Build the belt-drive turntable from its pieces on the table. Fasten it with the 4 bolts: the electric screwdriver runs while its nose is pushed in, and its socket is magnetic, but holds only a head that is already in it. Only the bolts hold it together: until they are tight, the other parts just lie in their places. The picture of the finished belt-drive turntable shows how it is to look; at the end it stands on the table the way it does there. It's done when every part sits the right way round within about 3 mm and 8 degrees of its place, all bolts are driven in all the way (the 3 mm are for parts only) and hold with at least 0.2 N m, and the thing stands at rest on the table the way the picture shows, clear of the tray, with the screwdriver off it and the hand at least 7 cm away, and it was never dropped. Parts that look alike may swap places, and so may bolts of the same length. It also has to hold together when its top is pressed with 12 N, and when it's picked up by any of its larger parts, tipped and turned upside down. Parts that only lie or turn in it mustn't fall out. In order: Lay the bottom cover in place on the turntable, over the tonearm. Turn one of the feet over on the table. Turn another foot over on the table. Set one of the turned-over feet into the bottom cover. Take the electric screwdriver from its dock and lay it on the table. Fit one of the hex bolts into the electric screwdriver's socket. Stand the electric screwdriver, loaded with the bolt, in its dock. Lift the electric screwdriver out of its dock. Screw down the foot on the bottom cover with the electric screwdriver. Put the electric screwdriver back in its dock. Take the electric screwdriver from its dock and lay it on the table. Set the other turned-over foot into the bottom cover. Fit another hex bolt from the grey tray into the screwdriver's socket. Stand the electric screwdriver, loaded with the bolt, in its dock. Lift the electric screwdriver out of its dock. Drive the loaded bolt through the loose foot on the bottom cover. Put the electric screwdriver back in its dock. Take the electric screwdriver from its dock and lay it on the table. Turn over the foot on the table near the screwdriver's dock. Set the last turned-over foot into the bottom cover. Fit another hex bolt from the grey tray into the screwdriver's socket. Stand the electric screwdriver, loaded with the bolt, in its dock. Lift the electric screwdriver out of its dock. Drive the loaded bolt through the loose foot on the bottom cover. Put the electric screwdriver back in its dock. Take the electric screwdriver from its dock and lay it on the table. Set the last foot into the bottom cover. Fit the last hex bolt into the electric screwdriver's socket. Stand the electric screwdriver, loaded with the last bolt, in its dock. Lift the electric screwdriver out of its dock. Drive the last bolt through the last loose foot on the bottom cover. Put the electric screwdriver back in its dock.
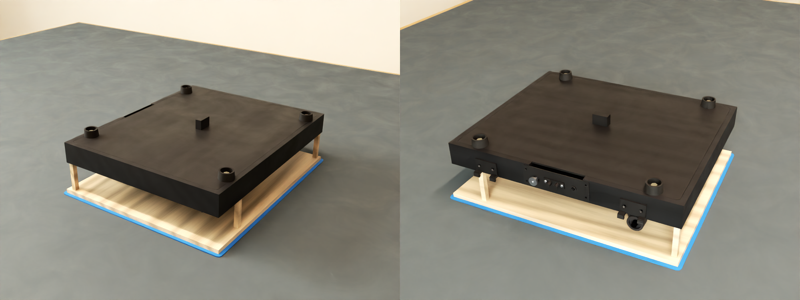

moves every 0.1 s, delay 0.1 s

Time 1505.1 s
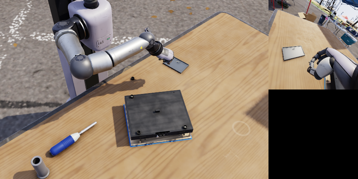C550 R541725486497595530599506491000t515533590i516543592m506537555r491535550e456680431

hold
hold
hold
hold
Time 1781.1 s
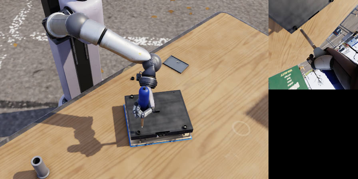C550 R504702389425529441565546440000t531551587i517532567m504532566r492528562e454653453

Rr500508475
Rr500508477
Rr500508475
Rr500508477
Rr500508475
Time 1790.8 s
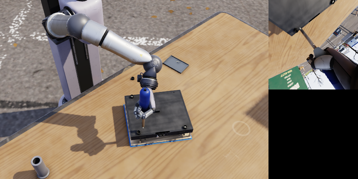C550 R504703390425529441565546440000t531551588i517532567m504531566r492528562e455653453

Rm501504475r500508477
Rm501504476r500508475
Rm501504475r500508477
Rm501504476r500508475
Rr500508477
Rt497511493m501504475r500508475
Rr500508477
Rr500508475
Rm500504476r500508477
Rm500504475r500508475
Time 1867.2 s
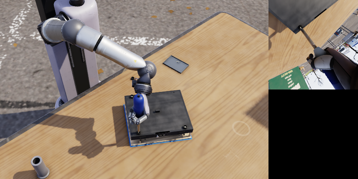C550 R499707386425529441566546440000t532551587i517532566m504531566r492528562e450657450

R502499501r500508477
R502499502i500506476r500508476
R501499503r500508477
R500499503r501508476
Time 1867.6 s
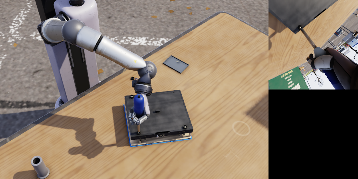C550 R499707386425529441566546440000t532551587i517532566m505531566r492528562e450657450

R499499503m501504476r501508477
R498499502r501508476
R497499500r500508477
R498499499r500508476
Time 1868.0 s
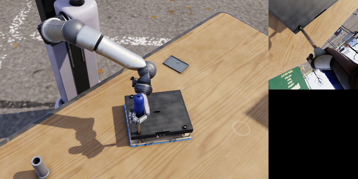C550 R499707386425529441566546440000t532551587i517532566m505531566r492528562e450657450

R499499498r500508477
R501499498r500508476
R502499499r500508477
R503499501r500508476
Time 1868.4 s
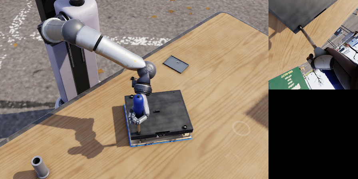C550 R499707386425530441566546440000t532551587i517532566m505531566r492528562e450657450

R503499504r500508477
R502499505r500508476
R500499506r500508477
R498500504m500504476r500508476
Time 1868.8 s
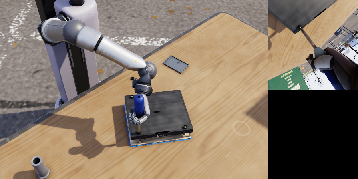C550 R499707386425529441566546440000t532551587i517532566m505531566r492528562e450657451

R497500503r500508477
R497500500r500508476
R498500498r500508477
Rr501508476
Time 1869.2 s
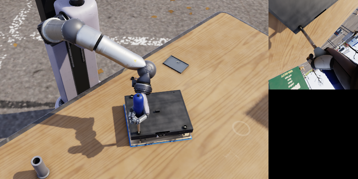C550 R498707387425530441566545440000t532551587i517532566m504531566r492528562e450656450

R501499500m501504476r501508477
Rr501508476
Rr500508477
R501499501r500508476
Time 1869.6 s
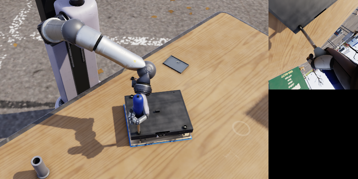C550 R499707386425530441566545440000t532551587i517532566m504531566r492528562e450657450

Rr500508477
Rr500508476
Rr500508477
Rr500508476
Rm502504476r500508477
Rt497511494r501508476
Rr501508477
Rr501508476
Rr500508477
Rr500508476
Rr500508477
Rr500508476
Rm501504476r500508477
Rr500508476
Rt496511493r500508477
Rr500508476
Rr500508477
Rr500508476
Rr500508477
Rr500508476
Rr500508477
Rm500504476r501508476
Rr500508477
Rr501508476
Rr500508477
Rr500508476
Rr500508477
Rm501505476r500508476
Ri501506476r500508477
Rr501508476
Rr501508477
Ri500506476r501508476
Rr500508477
Rr500508476
Rm502504476r500508477
Rr500508476
Rr500508477
Rr500508476
R500501502r500508477
R500503502r500508476
R500505502m501504476r500508477e500507499
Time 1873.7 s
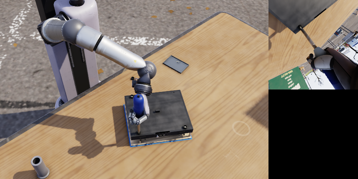C550 R499707386425530441566546440000t532552587i517532566m505531566r492528562e450657450

R500499501r500508476e500500500
Rr500508477
R500496501500500500500i499506476r500508476
R500499501r500508477
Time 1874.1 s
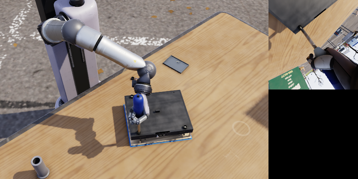C550 R499707386425530441566545440000t532552587i517532566m505531566r492528562e450657450

Rt496511494r501508476
Rr500508477
Rr501508476
Rr500508477
Rr500508476
Ri500506476m500504476r500508477
Rr500508476
Rr500508477
R500499501t496511494r501508476
Rr501508477
Rr501508476
Rm501504476r500508477
Rr500508476
Rr500508477
Rr500508476
Rr500508477
Rm502505476r500508476
Rr500508477
Rr500508476
Rr500508477
Rr501508476
Rr500508477
Rr501508476
Rm501504476r500508477
Rr500508476
Rr500508477
Rr500508476
Rr500508477
Rr500508476
Rr500508477
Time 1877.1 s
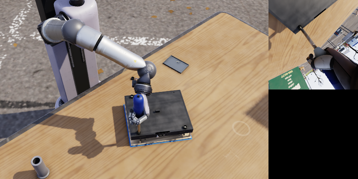C550 R499707386425530441566545440000t532551587i517532566m505531566r492528562e450657450

Rr501508476
Rr501508477
Rr501508476
Rr500508477
Rm500504476r500508476
Rr500508477
Rr500508476
Rr500508477
Rr500508476
Rm501504476r500508477
Rr500508476
Rt497511494r500508477
Rr501508476
Rr501508477
Rr501508476
Rm502504476r500508477
Rr500508476
Rr500508477
Rr500508476
Rr500508477
Rr500508476
Rr500508477
Rt496512493r500508476
Rm501504476r500508477
Rr500508476
Rr500508477
Rr500508476
Rr500508477
Rr501508476
Rr501508477
Rr501508476
Rr500508477
Rr500508476
Rr500508477
Rm500504476r500508476
Rr500508477
Rr500508476
Rr500508477
Rr500508476
Rt496512492m501504476r500508477
Rr500508476
Rr500508477
Rr501508476
Rt496511494r501508477
Rr501508476
R500498501m502504476r500508477
R500497501i501506476r500508476
R500496501r500508477
Rr500508476
Ri500506476r500508477
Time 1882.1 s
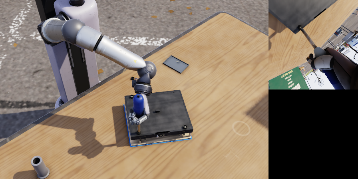C550 R499707386425530441566546440000t532551587i517532566m505531566r492528562e450657451

Rr500508476
Rt496511494r500508477
Rr500508476
Rm501504476r500508477
Rr500508476
Rr500508477
Rr500508476
Rr500508477
Rr500508476
Ri499506476r500508477 B499500500
Rr500508476 B498500500
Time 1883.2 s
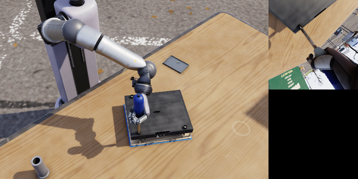C550 R499706386425529441566546440000t532551587i517532566m505531566r492528562e450657451

Rm500504476r500508477
Rr501508476
Rr501508477
Rr501508476
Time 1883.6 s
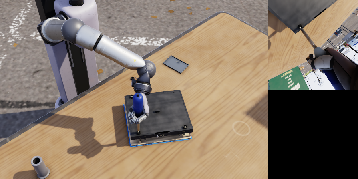C550 R498706386425529441566545440000t532551587i517532566m504531566r492528562e450657451

Ri500506476r500508477
Rr500508476
Rm501504476r500508477
Rr500508476
Rr500508477
Rr500508476
Rr500508477
Rm502505476r500508476
Rr500508477
Rr501508476
Rr500508477
Rr500508476
Rr500508477
Rr500508476
R500499502t497511494m501504476r500508477
R500501502r501508476
R500504502r500508477e500506500
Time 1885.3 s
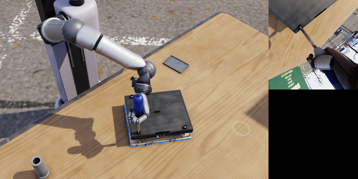C550 R498706386425529441566546440000t532551588i517532566m505531566r492528562e450657451

R500506501r500508476
R500498502r500508477
Rr501508476
Rr500508477
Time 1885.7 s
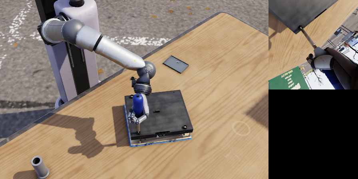C550 R498707386425530441566545440000t533551588i517532566m505531566r492528562e449658451

Rr500508476
Rr500508477
R500498501r500508476
Rr500508477
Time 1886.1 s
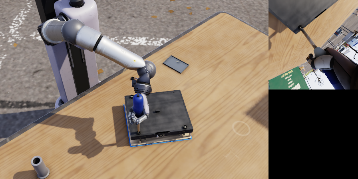C550 R498707386425530441566546440000t533551588i517532566m505531566r492528562e449658451

Rt496512493r501508476
Rr501508477
Rr501508476
Rm500504476r500508477
Rr500508476
Rr500508477
Rr500508476
Rr500508477
Rr500508476
Rm501504476r500508477
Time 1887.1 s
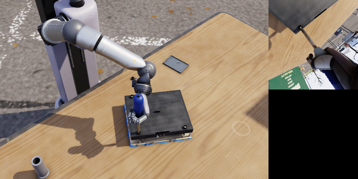C550 R499707386425529441566546440000t533551588i517532566m504531566r492528562e450658451

Rr500508476
Rr500508477
Rt495512493r500508476
Rr500508477
Rm502505476r500508476
Rr500508477
Rr501508476
Rr501508477
Rr501508476
Rt496512493r500508477
Rr500508476
Rr500508477
Rt497512492r500508476
Rm501504476r500508477
Rr500508476
Rr500508477
Rt496511494r500508476
Rr500508477
Rr500508476
Rr500508477
Rr500508476
Rr500508477
Rr501508476
Rr500508477
Rr501508476
Rm500504476r500508477
Rr500508476
Rr500508477
Rr500508476
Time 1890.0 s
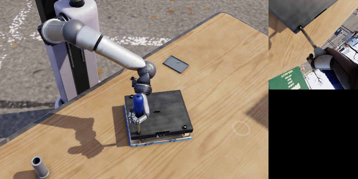C550 R499707386425529441566546440000t532551587i517532566m504531566r492528562e450658451

Ri501506476r500508477
Rm501505476r500508476
Rr500508477
Ri500506476r501508476
Rr501508477
Rr501508476
Rr500508477
Rm502505476r500508476
Rr500508477
Rr500508476
Rr500508477
Rr500508476
Rr500508477
Rr500508476
Rm501504476r500508477
Rr500508476
Ri499506476r500508477
Rr500508476
Rr500508477
Rr500508476
